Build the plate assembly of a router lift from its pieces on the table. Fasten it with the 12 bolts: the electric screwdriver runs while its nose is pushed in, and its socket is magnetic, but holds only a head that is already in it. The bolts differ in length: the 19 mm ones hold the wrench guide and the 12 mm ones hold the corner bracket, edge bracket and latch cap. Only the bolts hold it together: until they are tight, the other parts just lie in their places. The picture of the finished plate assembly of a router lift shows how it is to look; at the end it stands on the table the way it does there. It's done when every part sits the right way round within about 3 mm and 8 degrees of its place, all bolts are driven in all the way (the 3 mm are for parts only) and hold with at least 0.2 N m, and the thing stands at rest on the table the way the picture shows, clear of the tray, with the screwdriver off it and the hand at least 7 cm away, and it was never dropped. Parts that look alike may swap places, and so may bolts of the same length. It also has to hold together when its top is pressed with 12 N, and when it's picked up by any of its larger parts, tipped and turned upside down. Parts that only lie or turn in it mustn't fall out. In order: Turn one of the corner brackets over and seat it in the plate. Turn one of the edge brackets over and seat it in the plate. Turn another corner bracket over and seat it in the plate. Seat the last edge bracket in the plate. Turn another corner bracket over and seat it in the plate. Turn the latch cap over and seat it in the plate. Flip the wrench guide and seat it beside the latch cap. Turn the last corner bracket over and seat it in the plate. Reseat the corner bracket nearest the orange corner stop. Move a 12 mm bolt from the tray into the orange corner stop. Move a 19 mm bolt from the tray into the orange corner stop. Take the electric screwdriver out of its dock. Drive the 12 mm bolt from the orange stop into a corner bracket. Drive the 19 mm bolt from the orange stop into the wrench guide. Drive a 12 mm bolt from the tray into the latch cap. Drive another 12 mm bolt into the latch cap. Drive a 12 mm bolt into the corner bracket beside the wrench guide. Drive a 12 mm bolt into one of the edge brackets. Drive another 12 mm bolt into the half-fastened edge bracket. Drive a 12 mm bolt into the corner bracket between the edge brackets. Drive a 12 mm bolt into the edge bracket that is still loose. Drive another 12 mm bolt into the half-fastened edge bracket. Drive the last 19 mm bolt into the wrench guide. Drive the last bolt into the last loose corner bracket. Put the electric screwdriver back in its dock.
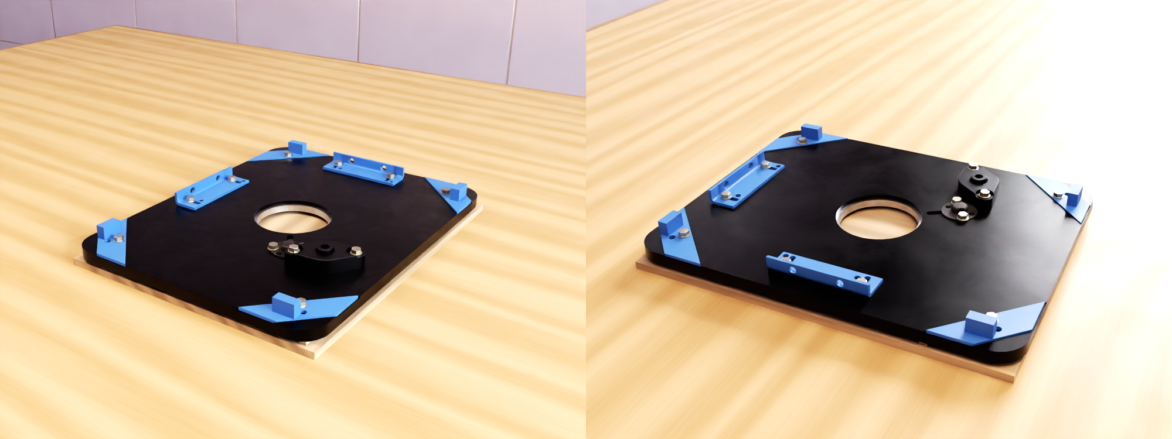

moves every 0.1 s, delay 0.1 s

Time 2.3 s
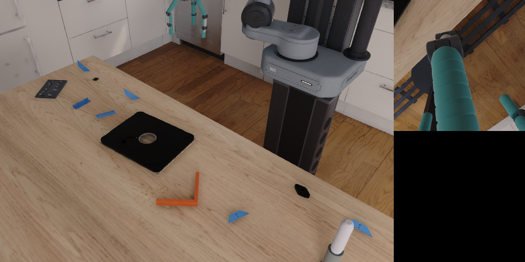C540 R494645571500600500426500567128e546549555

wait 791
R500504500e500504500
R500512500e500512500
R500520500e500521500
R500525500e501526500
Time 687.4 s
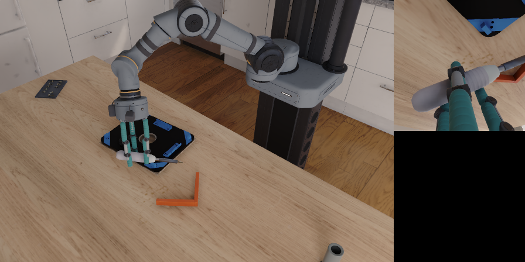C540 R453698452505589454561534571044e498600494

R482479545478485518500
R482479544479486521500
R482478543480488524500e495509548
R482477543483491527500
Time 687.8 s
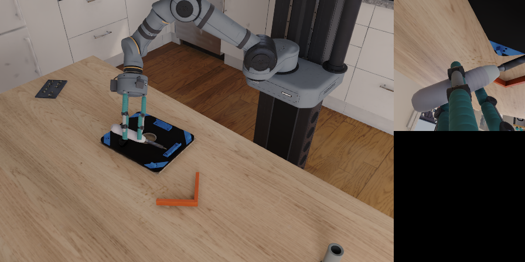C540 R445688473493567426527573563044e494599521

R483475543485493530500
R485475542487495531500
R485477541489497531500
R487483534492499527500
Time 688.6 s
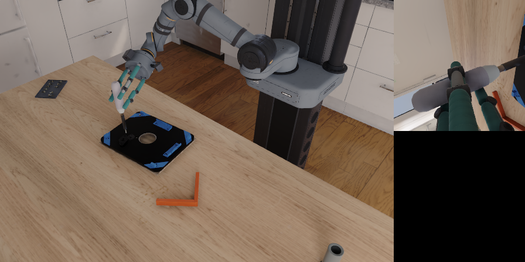C540 R434676499464529411464583542044e494609546

R501505501
R501503499
hold
R500500500
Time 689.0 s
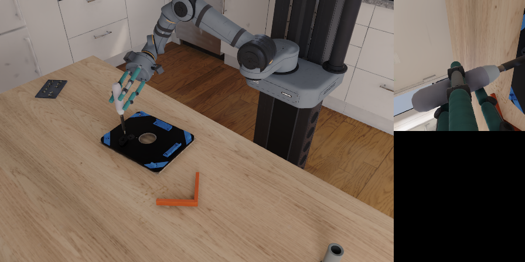C540 R435677500464529411464583542044e494610546

hold
hold
hold
hold
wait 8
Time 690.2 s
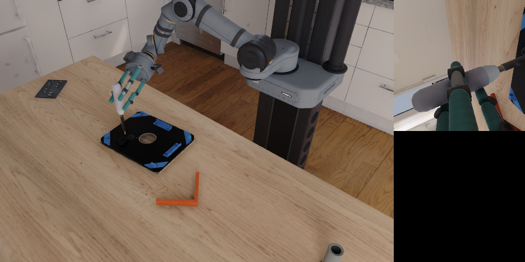C540 R434677500464529411464583542044e494610546

hold
hold
hold
hold
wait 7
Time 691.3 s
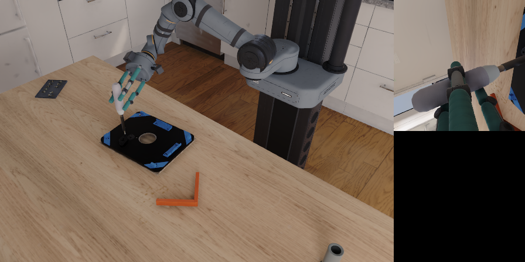C540 R434677500464529411464583542044e494610546

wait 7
R500502500
R500504499
R500504499
R500502500
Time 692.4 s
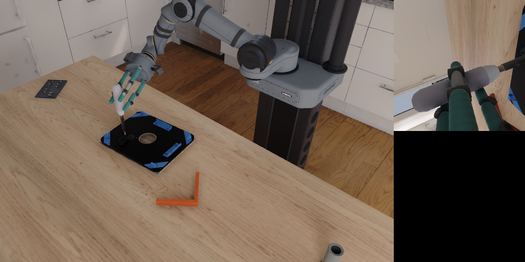C540 R434679499464529411464583542044e494612546

R500501501
R500501501
R501501500
R501501500
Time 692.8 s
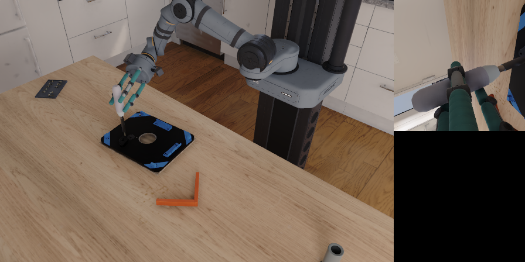C540 R434679500464529411464583542044e493612547

R500501500
R500502500
R500500500
hold
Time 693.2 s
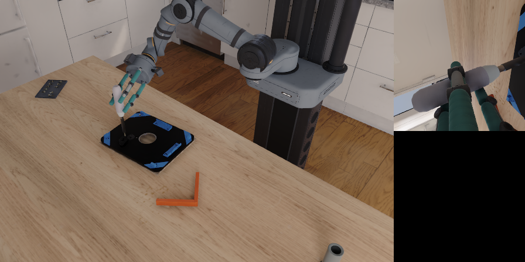C540 R434679500464529411463583542044e493612547

hold
hold
hold
hold
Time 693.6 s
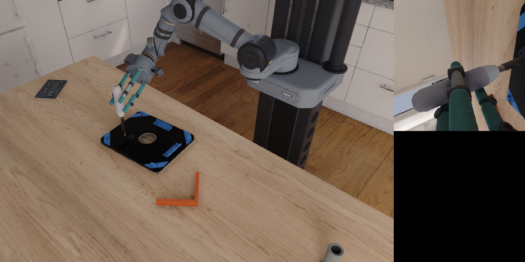C540 R435679499464529411463583542044e493612547

hold
hold
hold
hold
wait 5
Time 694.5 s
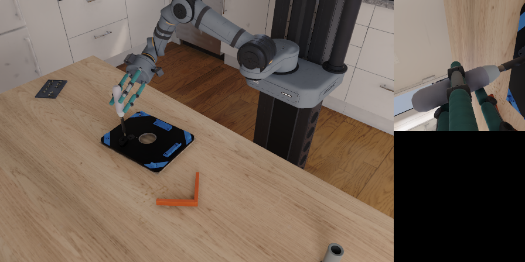C540 R435679499464529411463583542044e493612547

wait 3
R500500499
hold
R500501499
hold
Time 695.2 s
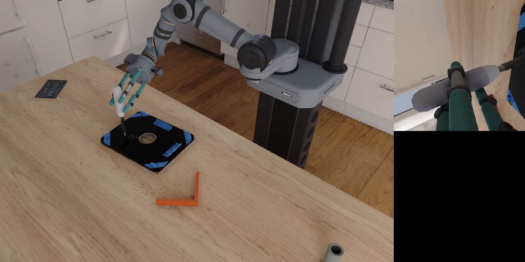C540 R434679499464529411463583542044e493612546

hold
R501501499
R500501499
R498500500
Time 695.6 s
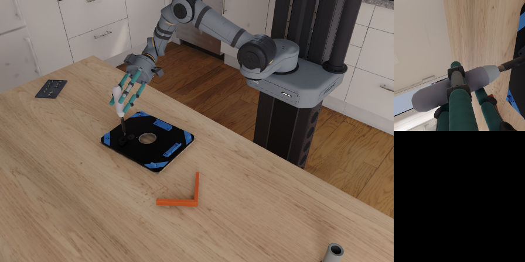C540 R435680499464529411463583542044e493612546

R498499501
R501499501
R501500500
R500501500
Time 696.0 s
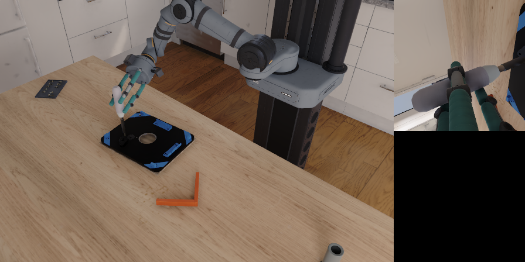C540 R434680499464529411464583542044e493612546

R500501500
hold
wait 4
R500500500
R500501500
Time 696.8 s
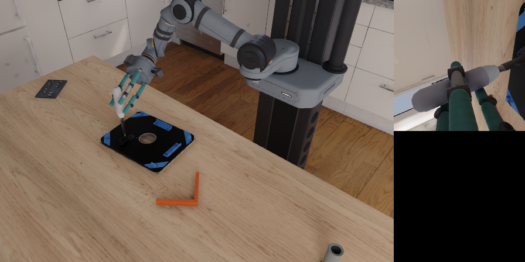C540 R434680499464529411464583542044e493613546

R500502500
R500503500
R500503500
R500502500
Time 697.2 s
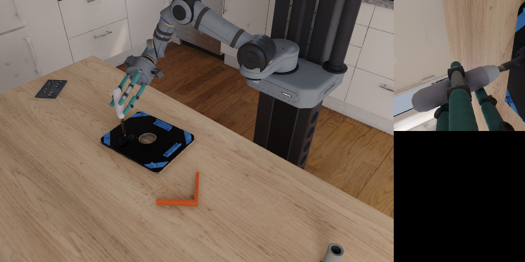C540 R434682499464529411464583542044e493614547

R500502500
R500502500
R501503500
R501503500
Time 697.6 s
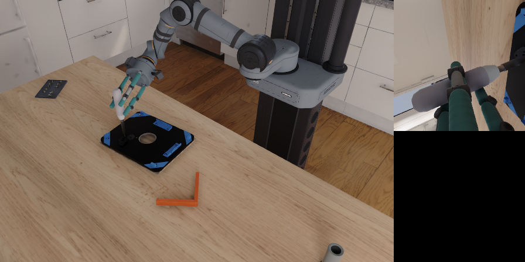C540 R434683499464529411464583542044e492614547

R500500500
hold
hold
hold
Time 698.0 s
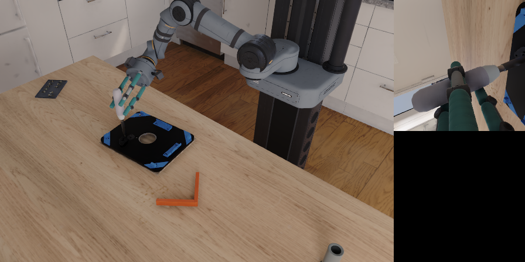C540 R434683499464529411464583542044e492614547

hold
hold
hold
hold
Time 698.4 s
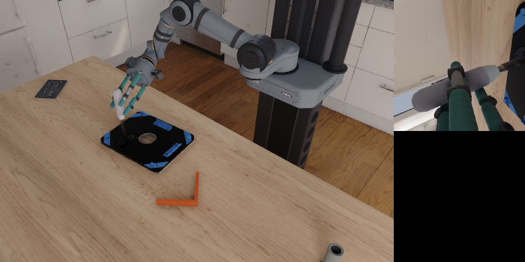C540 R434683499464529411464583542044e492614547

R501502500
R501504500
R501506500
R500505500500500500500
R500505500
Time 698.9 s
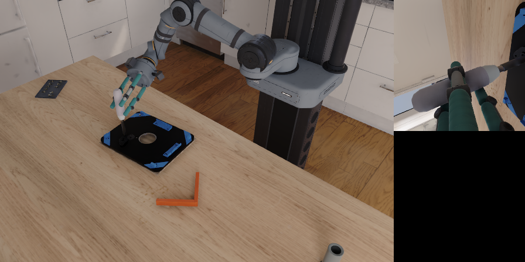C540 R435683499464529411463583542044e492615547

hold
R500505499
R500506499
hold
